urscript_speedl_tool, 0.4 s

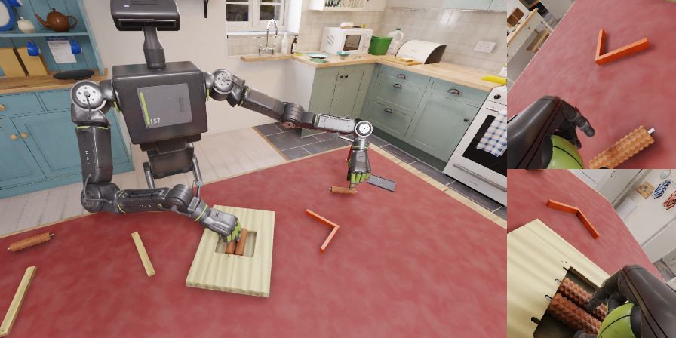R -54 643 500, 21 98 -4, 97 -21 -12, 15, tips 15 24 125, 16 65 125, 7 45 63, -10 43 56, -22 42 51. L 426 619 779, 0 100 0, 16 0 99, 26, tips 15 -18 124, 15 -75 125, 6 -44 74, -10 -40 66, -21 -39 59. Base. Camera 681, 2 58 81, 100 -3 0

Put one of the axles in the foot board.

speedl(in_tool([-0.002, 0.003, -0.010, 0.00, 0.00, 0.00]), a=5) # right
rq_move(202) # right
set_thumb([0.000, 0.000, 0.000]) # right
set_index([-0.001, 0.015, 0.001]) # right
set_middle([0.000, -0.005, 0.018]) # right
set_ring([0.004, -0.007, 0.015]) # right
set_little([0.001, -0.008, 0.011]) # right
speedl(in_tool([0.000, 0.000, 0.000, 0.00, 0.00, 0.00]), a=5) # left
rq_move(186) # left
set_thumb([0.000, 0.000, 0.000]) # left
set_index([0.000, 0.000, 0.000]) # left
set_middle([0.000, 0.000, 0.000]) # left
set_ring([0.000, 0.000, 0.000]) # left
set_little([0.000, 0.000, 0.000]) # left
set_base([0.000, 0.000, 0.000])
